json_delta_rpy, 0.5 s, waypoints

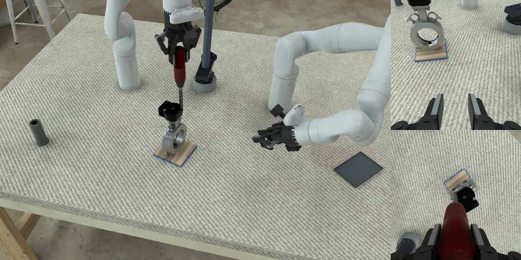R 386 0 405, 3 1 -100, 63 -78 1, 35. L 428 274 177, -34 -73 -59, -91 41 0, 30. Camera 1250 253 989, -69 -16 -70, -23 97 0

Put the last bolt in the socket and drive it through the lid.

{"right": {"position": {"x": 2.0, "y": 1.7, "z": -6.0}, "rotation": {"roll": -0.7, "pitch": 0.3, "yaw": 0.0}, "grip": 0.29}, "left": {"position": {"x": 0.0, "y": 0.2, "z": 0.0}, "rotation": {"roll": -0.1, "pitch": 0.1, "yaw": 0.0}}}
